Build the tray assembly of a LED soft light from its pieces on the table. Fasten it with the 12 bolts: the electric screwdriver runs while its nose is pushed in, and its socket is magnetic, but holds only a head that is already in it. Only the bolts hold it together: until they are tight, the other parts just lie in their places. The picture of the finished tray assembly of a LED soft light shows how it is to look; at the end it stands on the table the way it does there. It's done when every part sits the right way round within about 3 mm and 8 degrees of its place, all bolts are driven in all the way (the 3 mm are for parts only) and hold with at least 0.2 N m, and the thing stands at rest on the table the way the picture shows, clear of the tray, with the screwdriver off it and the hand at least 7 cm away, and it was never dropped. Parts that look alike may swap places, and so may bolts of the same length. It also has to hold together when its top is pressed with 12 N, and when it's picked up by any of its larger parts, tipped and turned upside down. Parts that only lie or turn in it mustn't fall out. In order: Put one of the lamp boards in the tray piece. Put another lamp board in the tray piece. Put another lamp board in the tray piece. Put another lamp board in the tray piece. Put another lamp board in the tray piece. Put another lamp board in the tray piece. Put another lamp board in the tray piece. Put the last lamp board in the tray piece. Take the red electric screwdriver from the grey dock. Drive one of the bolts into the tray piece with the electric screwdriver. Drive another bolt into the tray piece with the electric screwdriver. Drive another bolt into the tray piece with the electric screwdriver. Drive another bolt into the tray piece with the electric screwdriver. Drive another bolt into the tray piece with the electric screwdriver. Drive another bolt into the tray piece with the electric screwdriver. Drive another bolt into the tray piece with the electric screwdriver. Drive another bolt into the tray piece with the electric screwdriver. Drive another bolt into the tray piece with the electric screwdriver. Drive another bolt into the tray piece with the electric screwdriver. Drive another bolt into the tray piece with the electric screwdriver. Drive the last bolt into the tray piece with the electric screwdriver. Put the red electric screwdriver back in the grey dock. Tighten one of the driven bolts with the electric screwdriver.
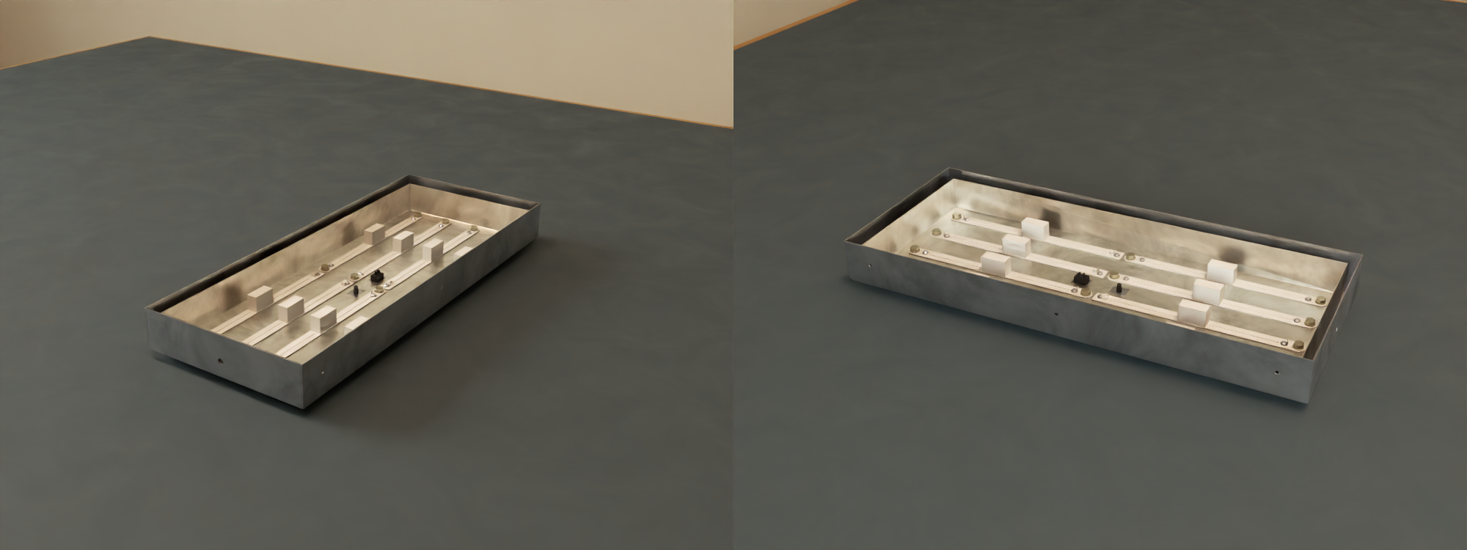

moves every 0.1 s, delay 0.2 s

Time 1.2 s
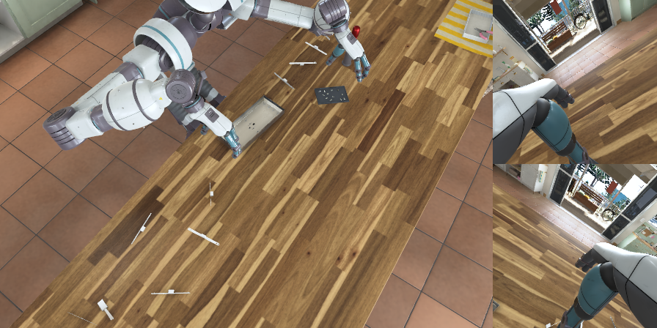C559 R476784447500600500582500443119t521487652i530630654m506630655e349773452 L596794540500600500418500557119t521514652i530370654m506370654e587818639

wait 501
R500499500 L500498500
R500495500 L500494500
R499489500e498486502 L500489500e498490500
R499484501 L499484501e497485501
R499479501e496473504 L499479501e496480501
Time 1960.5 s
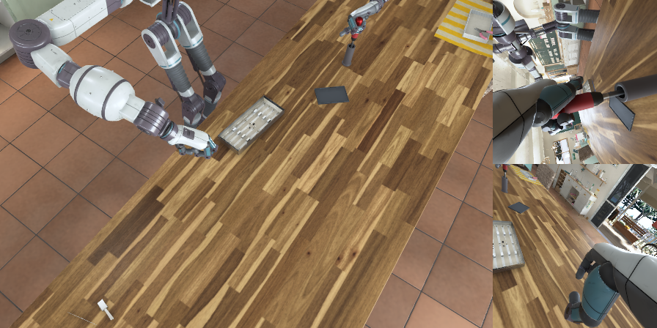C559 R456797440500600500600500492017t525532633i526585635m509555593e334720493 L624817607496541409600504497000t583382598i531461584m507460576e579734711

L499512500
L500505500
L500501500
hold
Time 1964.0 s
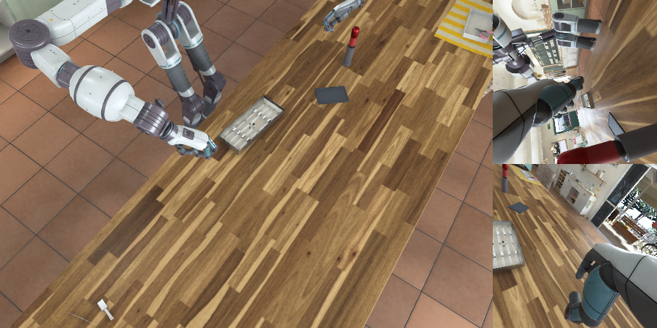C559 R456798440500600500600500492017t525532633i526585635m509555593e334720493 L608822627497542409600504498000t584382599i533399630m507395638e570733732

L493496508499500501500
hold
L499500501
hold
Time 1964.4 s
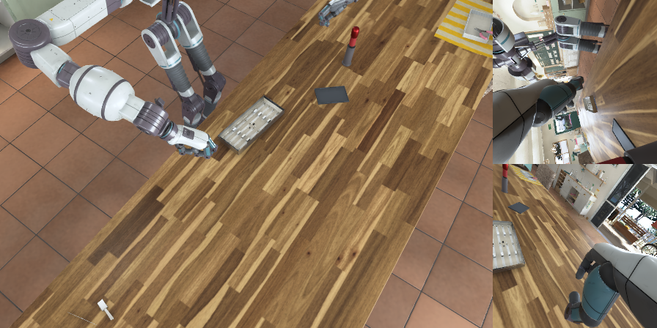C559 R456798441500600500600500492017t525532633i526585635m509555593e333720493 L603819632497542409600505498000t584382599i533399630m507395638e565733741

hold
L500500500
hold
hold
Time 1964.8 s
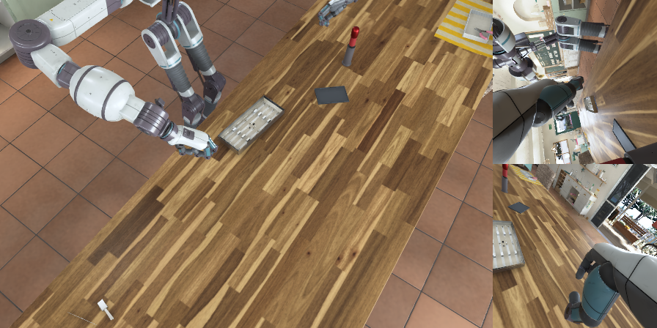C559 R456798440500600500600500492017t525532633i526585635m509555593e334720493 L603819632496542409600505498000t584382599i533399630m507395638e565733741

hold
hold
hold
hold
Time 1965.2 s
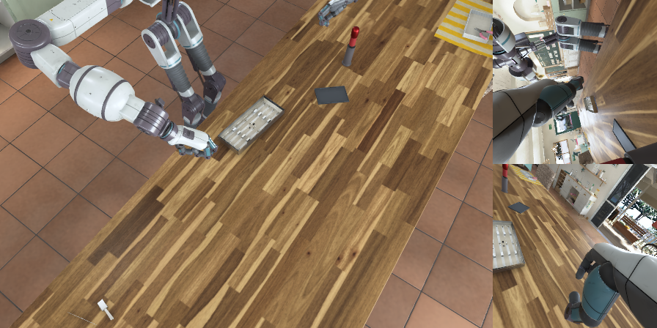C559 R456798440500600500600500492017t525532633i526585635m509555593e334720493 L603819632496542409600505498000t584382599i533399630m507395638e565733741

done
